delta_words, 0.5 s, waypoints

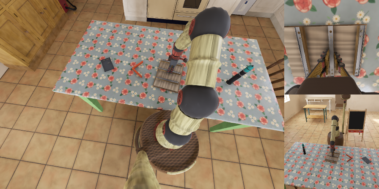R 253 823 602, 0 100 1, 29 -1 96, 16. Base. Camera 1623, 0 92 40, 100 0 0

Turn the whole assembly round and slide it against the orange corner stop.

R left 24 up 1 away 4 ccw 20 close 16 B500500500
